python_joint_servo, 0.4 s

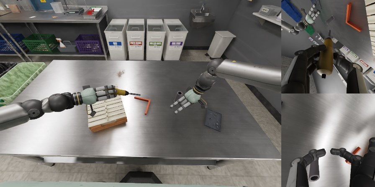R joints 94 48 -112 89 -66 16 16, 545 -272 105, -7 23 -97, -42 87 24, 10, tips 0 -15 129, 23 102 129, 0 13 131, -23 102 130. L joints 65 81 -91 125 0 12 25, 520 159 271, 51 -82 -25, 48 51 -71, 31, tips 0 21 144, 23 -15 144, 0 -28 146, -23 -17 145. Torso joints 737. Base. Camera 134 2 701, 66 1 -75, 2 -100 0
right.servo_j([1.644, 0.838, -1.954, 1.549, -1.144, 0.280, 0.280])
right.gripper.move(0.010)
right.move_thumb(0.000, -0.015, 0.129)
right.move_index(0.023, 0.102, 0.129)
right.move_middle(0.000, 0.013, 0.131)
right.move_ring(-0.023, 0.102, 0.130)
left.servo_j([1.127, 1.418, -1.582, 2.177, -0.005, 0.210, 0.441])
left.gripper.move(0.031)
left.move_thumb(0.000, 0.021, 0.144)
left.move_index(0.023, -0.015, 0.144)
left.move_middle(0.000, -0.028, 0.146)
left.move_ring(-0.023, -0.017, 0.145)
torso.move(0.737)
base.move(0.000, 0.000, 0.000)

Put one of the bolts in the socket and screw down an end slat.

right.servo_j([1.667, 0.927, -2.101, 1.513, -1.082, 0.214, -0.443])
right.gripper.move(0.011)
right.move_index(0.023, 0.103, 0.129)
right.move_ring(-0.023, 0.104, 0.129)
left.servo_j([1.102, 1.402, -1.598, 2.157, 0.024, 0.216, 0.415])
left.gripper.move(0.016)
left.move_thumb(0.000, -0.005, 0.132)
left.move_index(0.023, -0.008, 0.142)
left.move_middle(0.000, 0.000, 0.135)
left.move_ring(-0.023, -0.008, 0.142)
torso.move(0.751)
